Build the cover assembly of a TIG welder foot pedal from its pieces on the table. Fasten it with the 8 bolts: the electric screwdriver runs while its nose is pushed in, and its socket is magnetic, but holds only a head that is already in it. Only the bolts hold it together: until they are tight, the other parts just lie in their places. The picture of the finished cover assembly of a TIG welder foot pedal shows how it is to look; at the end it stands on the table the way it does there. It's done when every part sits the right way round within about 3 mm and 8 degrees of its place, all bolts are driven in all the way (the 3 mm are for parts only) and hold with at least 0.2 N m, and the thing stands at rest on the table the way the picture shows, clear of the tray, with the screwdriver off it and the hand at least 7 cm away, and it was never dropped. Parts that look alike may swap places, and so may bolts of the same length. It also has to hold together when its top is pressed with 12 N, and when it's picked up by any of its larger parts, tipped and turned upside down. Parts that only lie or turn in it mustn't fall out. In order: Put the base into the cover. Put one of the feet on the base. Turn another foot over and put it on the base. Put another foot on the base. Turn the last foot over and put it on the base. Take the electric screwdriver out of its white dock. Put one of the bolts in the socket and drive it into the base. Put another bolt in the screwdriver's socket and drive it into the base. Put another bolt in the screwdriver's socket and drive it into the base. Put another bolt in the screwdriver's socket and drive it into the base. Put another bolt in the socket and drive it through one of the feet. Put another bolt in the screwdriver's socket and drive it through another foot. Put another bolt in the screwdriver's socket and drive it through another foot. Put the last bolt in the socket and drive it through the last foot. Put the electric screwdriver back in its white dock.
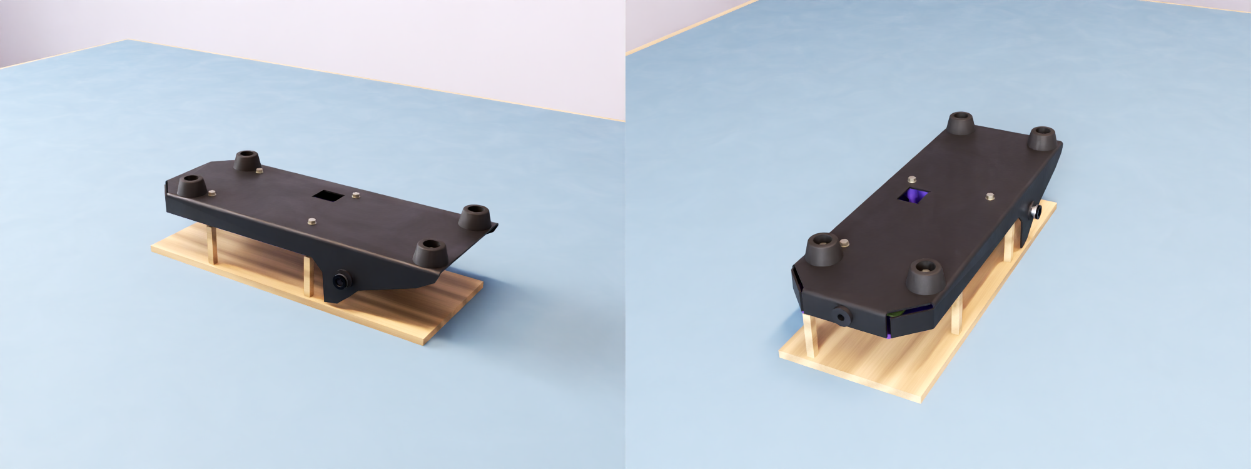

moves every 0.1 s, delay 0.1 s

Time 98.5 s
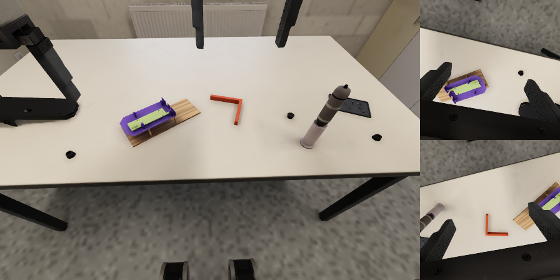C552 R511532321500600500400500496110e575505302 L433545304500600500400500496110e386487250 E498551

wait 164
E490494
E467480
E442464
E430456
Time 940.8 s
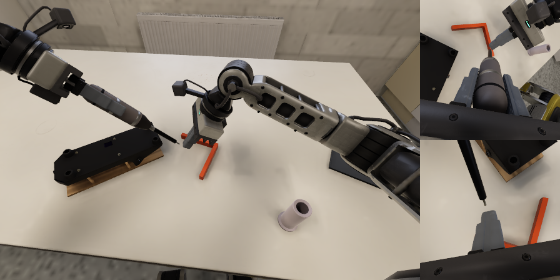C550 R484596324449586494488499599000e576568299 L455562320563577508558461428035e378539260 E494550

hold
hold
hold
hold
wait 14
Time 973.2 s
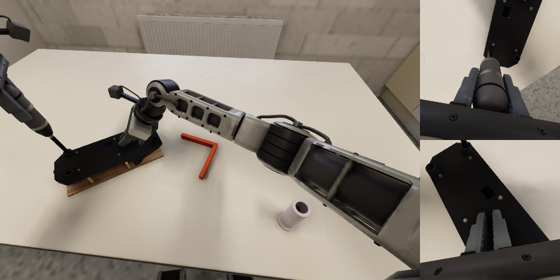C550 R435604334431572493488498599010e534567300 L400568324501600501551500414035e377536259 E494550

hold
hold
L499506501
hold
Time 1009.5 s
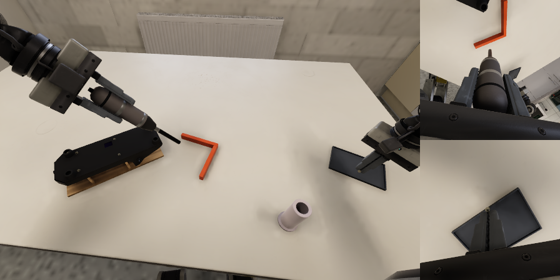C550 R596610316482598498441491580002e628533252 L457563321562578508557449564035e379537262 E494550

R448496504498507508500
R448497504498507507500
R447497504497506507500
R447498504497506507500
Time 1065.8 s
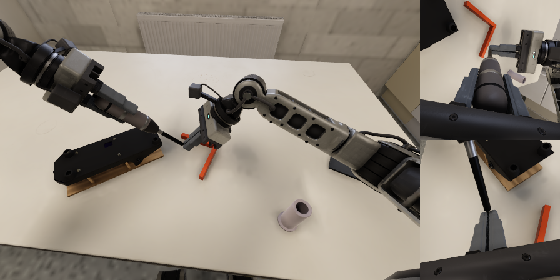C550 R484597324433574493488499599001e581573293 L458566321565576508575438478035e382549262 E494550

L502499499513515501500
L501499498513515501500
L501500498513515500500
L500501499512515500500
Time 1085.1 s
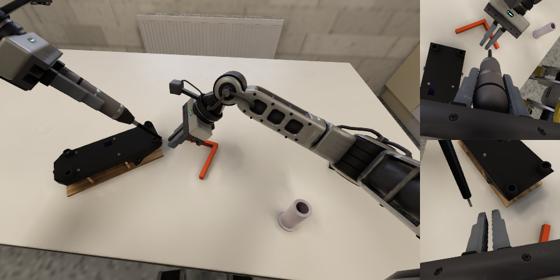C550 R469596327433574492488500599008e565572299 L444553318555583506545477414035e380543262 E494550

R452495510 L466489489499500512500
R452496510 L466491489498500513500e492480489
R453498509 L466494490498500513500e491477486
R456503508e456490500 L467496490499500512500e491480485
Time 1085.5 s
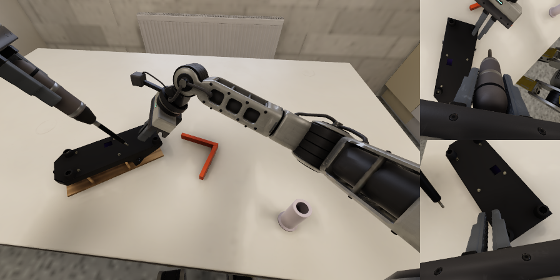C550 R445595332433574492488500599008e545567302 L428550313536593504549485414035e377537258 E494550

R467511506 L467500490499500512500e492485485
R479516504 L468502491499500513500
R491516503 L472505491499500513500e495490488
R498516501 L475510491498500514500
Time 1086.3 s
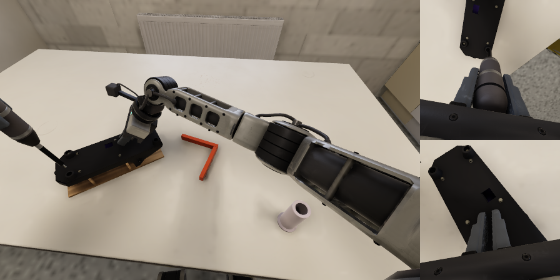C550 R435603334433574493489499599008e533566300 L410558307502600501551500414035e373531250 E494550

L501507500
L501502500
hold
hold
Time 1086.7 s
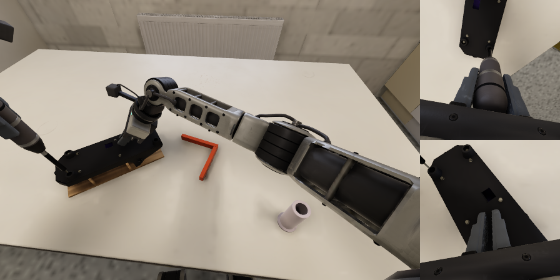C550 R435603334433574493489499599008e534566300 L410561307501600500551500414035e373532249 E494550

hold
hold
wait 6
L500499500500500501500
hold
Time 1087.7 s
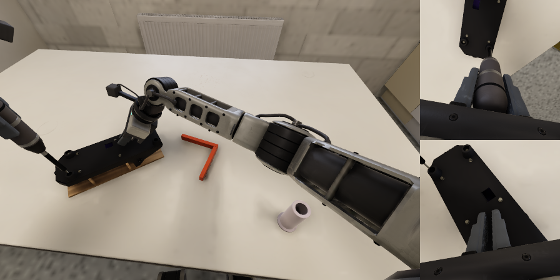C550 R435603334433574493489499599008e534566300 L410561307501600500551500414035e373532250 E494550

hold
hold
hold
hold
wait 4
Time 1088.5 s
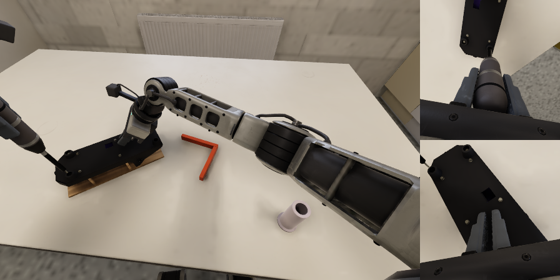C550 R435603334433574493489499599008e534566300 L410561307500600500551500414035e374532250 E494550

hold
hold
hold
hold
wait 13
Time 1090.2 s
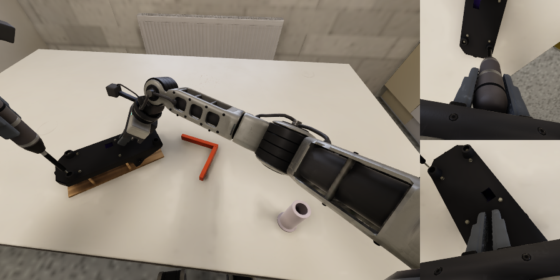C550 R435603334433574493489499599008e534566300 L410561307500600500551500414035e374532250 E494550

hold
hold
hold
hold
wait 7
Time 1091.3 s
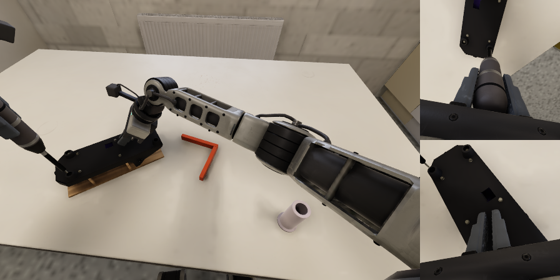C550 R435603334433574493489499599008e534566300 L410561307500600500551500414035e374532250 E494550

hold
hold
hold
hold
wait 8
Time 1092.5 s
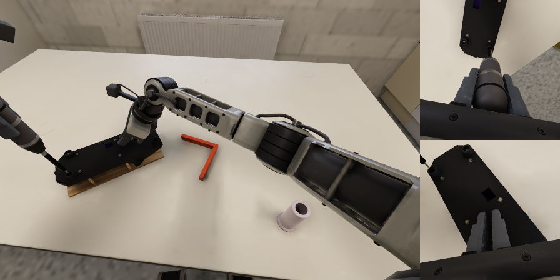C550 R435603334433574493489499599008e534566300 L410561307500600500551500414035e374532250 E494550

hold
hold
hold
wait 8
L500501500
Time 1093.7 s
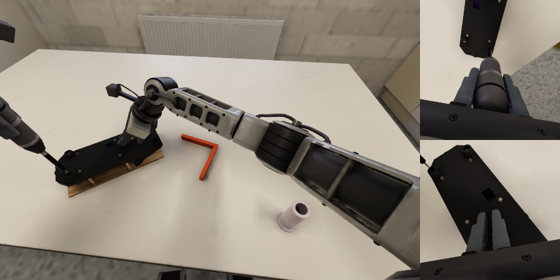C550 R435603334433574493489499599008e534566300 L410561307500600500551500414035e374532250 E494550

L500504500
L500507500
L500507500
L500505500
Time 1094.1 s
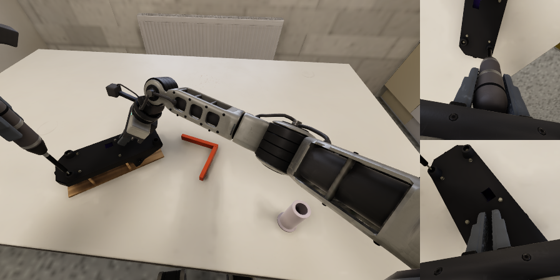C550 R435603334433574493489499599008e534566300 L410564307500600500551500414035e373533249 E494550

L500503500
hold
L500501500
L500501500
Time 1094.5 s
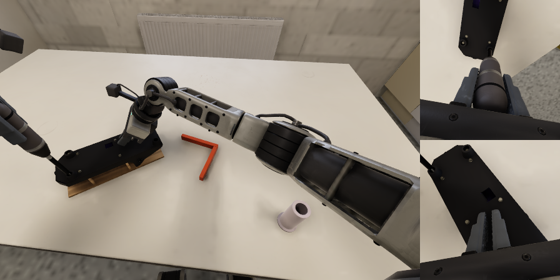C550 R435603334433574493489499599008e534566300 L410566307500600500551500414035e373533249 E494550

L501501500
L501501500
L500501500
hold
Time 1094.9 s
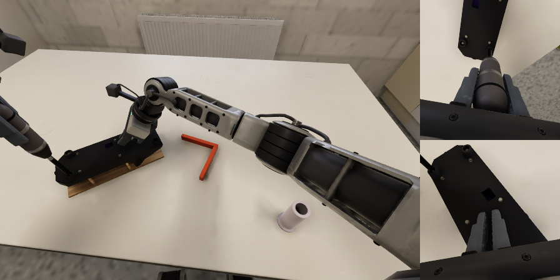C550 R435603334433574493489499599008e534566300 L410567307500600500551500414035e373533249 E494550

L500499500
hold
hold
Le501510502
hold
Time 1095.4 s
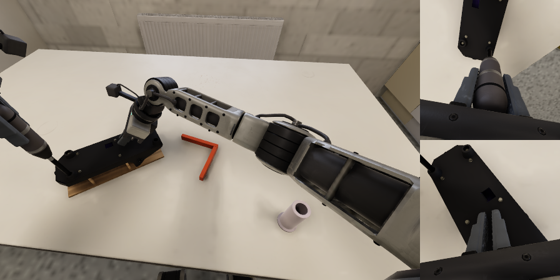C550 R435603333433574493489499599008e533566300 L410566307500600500551500414035e373534249 E494550

L500500499500500500500
hold
hold
L500499500
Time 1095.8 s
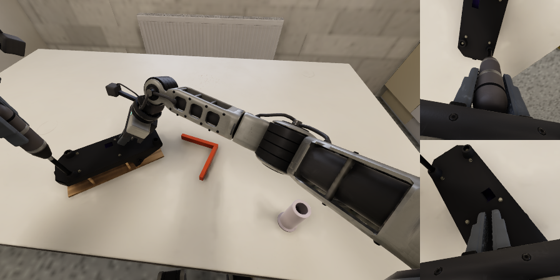C550 R435603334433574493489499599008e534566300 L410567307500600500551500414035e373535249 E494550

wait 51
L500500501
hold
L500500501
L500500501
L500501501
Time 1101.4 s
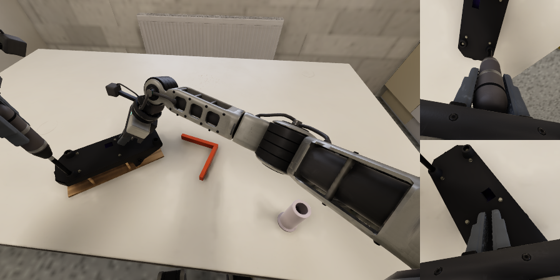C550 R435603334433574493489499599008e534566300 L410567307500600500551500414035e374536249 E494550

L501501501
L501500500
hold
L501500499
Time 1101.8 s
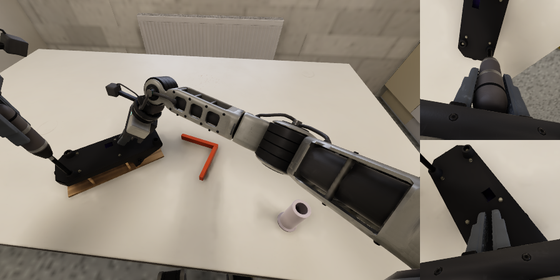C550 R435603334433574493489499599008e534566300 L410567307500600500551500414035e374536250 E494550

L500500499
hold
hold
L499500500
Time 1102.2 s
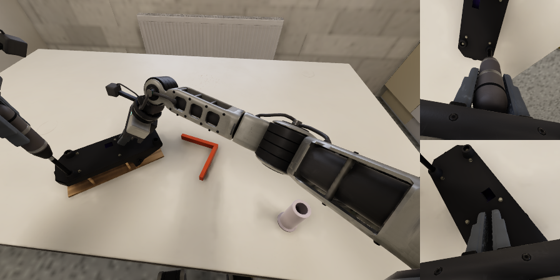C550 R435603334433574493489499599008e534566300 L410567307500600501551501414035e373536249 E494550

hold
L499500501
L500500501
hold
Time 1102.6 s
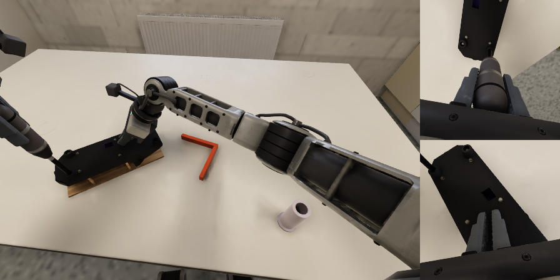C550 R435603334433574493489499599008e534566300 L410567307501600500551500414035e373536249 E494550

L501499500
hold
hold
hold
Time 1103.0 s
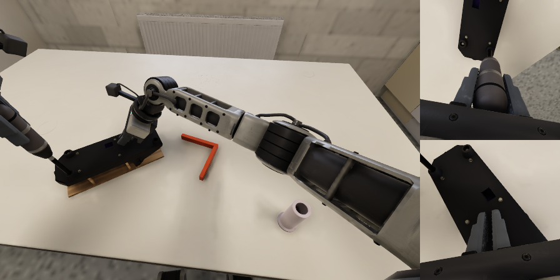C550 R435603334433574493489499599008e534566300 L410567307500600500551500414035e374536249 E494550

hold
Le502512503
hold
L500500500
hold
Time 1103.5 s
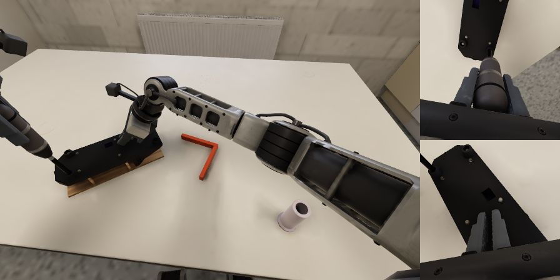C550 R435603334433574493489499599008e534566300 L410567307500600500551500414035e374539250 E494550

hold
hold
hold
hold
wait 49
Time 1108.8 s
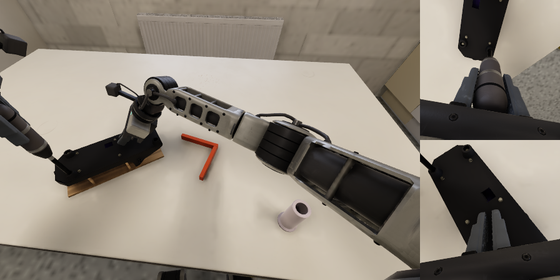C550 R435603334433574493489499599008e534566300 L410567307500600500551500414035e374538250 E494550

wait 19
R500503500 L500502500
R500506500 L500503500
R500507500 L500504500
R500507500 L500504500
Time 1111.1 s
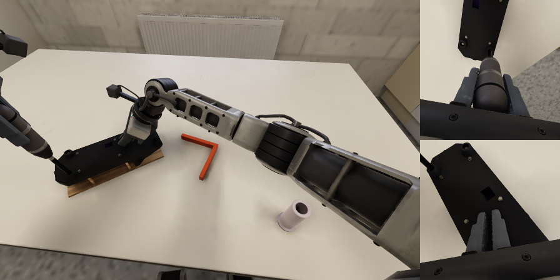C550 R435605334433574493489499599008e533567299 L410567307500600500551500414035e374539250 E494550

hold
hold
hold
hold
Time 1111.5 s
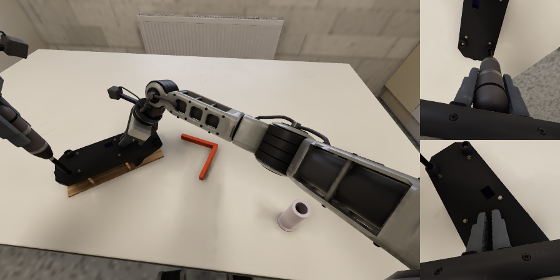C550 R435605334432573493489499599008e533567299 L410567307500600501551501414035e374539250 E494550

R500504500e501497501
R500506500 L500504501
hold
R500507500 L500505501
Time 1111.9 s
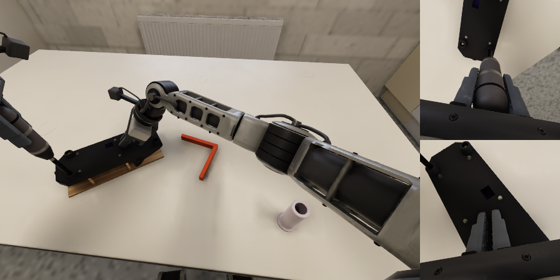C550 R435605334432573493489499599008e533567300 L410568307500600501551501414035e374539250 E494550

R500508500
hold
L500505501
hold
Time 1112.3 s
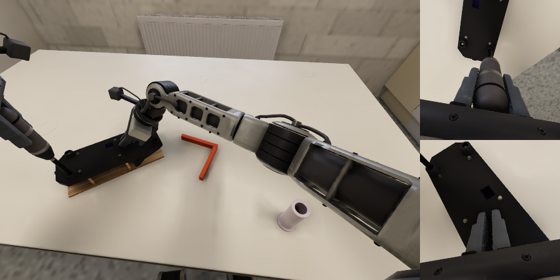C550 R435605334432573493489499599008e533567300 L410568308500600501551501414035e374539250 E494550

L499505501
hold
L500505501
L500505501
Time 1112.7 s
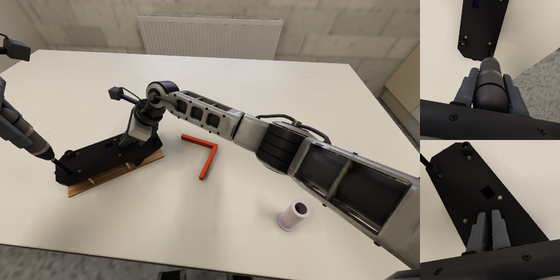C550 R435605334432573493489499599008e533567300 L410569308500600501551501414035e374539250 E494550

hold
hold
L500506500
hold
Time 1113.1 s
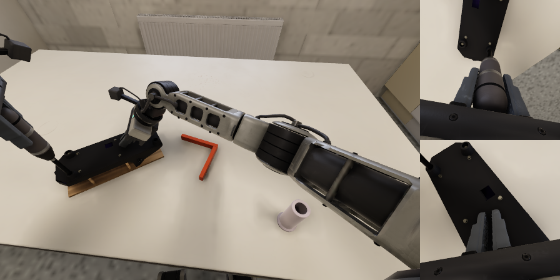C550 R435605334432573493489499599008e533567300 L410569307500600501551501414035e374539250 E494550

hold
L499505501
hold
L500506501
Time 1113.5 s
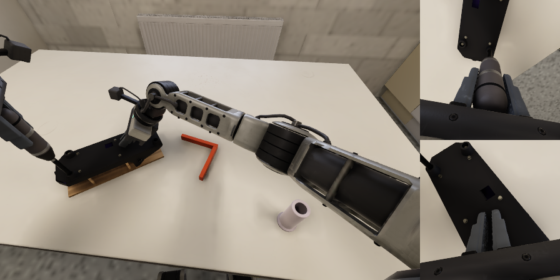C550 R435605334432573493489499599008e533567300 L410569307500600501551501414035e374539250 E494550

hold
hold
R500509500
hold
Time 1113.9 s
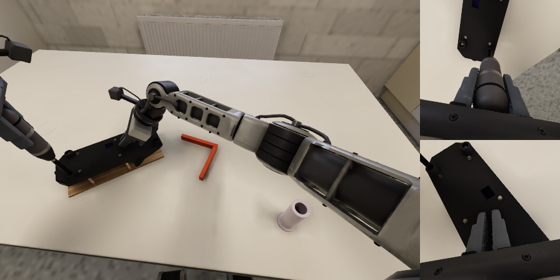C550 R435605334432573493489499599008e533567300 L410569308500600501551501414035e374539250 E494550

hold
hold
L499506501
hold
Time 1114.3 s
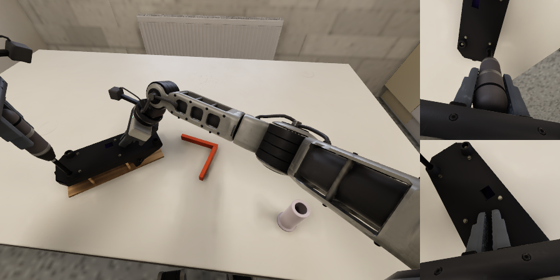C550 R435605334432573493489499599008e533567300 L410569308500600501551501414035e374539250 E494550

hold
hold
hold
L500506501
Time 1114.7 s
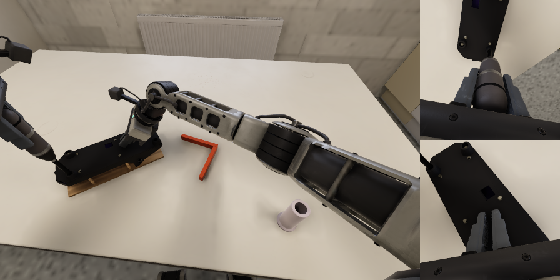C550 R435605334432573493489499599008e533567300 L409569308500600501551501414035e374539250 E494550

hold
hold
hold
hold
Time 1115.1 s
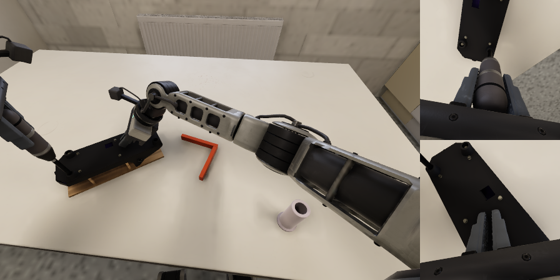C550 R435605334432573493489499599008e533567300 L410569308500600501551501414035e374539250 E494550

hold
hold
hold
hold
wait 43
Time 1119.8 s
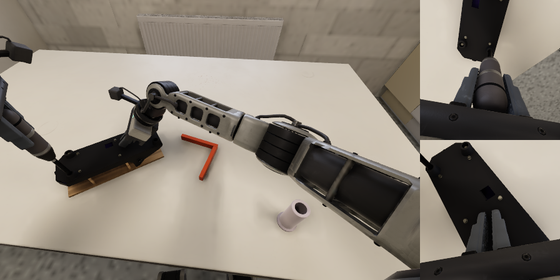C550 R435605334432573493489499599008e533567300 L410569308500600501551501414035e374539250 E494550

hold
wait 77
L500504501
L500501501
L500498501
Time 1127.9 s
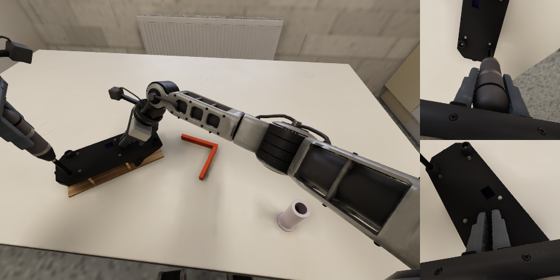C550 R435605334432573493489499599008e533567300 L410569308500600501551501414035e374539250 E494550

L500495501
L500492501e499494500
L500487500
R502506500 L499485500500499499500e499490500
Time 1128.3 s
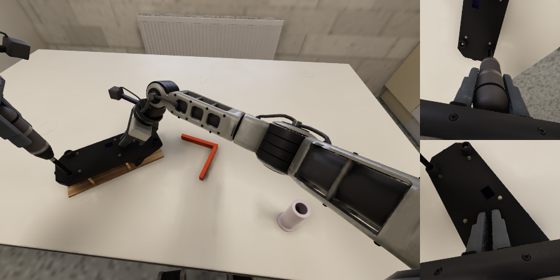C550 R435605334432573493489499599008e534567300 L410566307500600501551500414035e374537250 E494550

R505498500 L498485501500496498500
R512489500499502497500 L499484501500491496500e498488498
R521481500495507495500 L504483502500485494500
R531481500491512493500 L508484503500480493500
